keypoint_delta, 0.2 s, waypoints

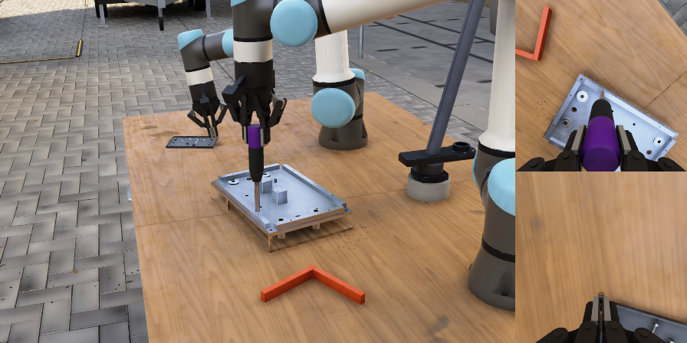R -155 573 1735, 17 98 -9, -98 16 -11, 2. L -17 392 1168, 0 100 0, -85 0 52, 31. Camera 1393, -1 38 93, 100 4 0

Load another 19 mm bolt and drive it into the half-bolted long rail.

R516498472529488481539490478 L501507500526500483473500516
